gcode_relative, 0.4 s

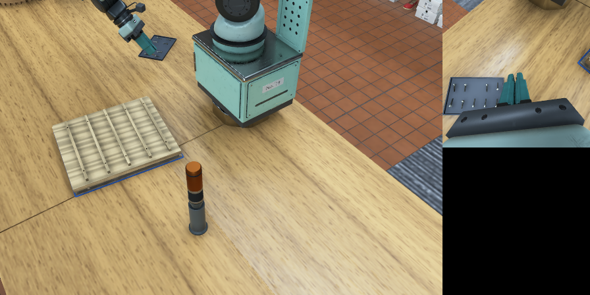R 125 -371 67, -39 50 -77, 68 72 13, 6. Camera 645 818 912, -39 -57 -73, -82 57 -1

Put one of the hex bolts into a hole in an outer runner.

G91 G1 X67.9 Y62.1 Z15.5 A-4.9 B-11.4 C4.1 S0.2
